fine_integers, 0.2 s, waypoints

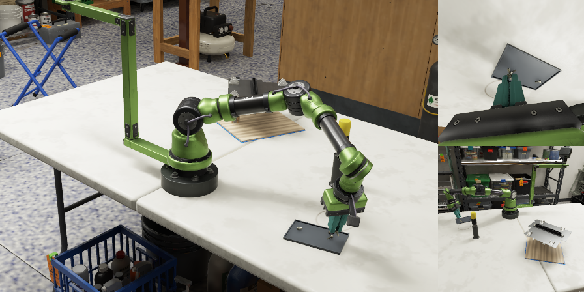R 28 -473 810, 23 26 -94, -80 60 -3, 7. Camera -1131 -1054 1618, 69 58 -43, 65 -76 3
2755,-47335,81000,-12553,25118,1883,650

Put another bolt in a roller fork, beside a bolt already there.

4061,-45711,83496,-15050,23419,1335,12
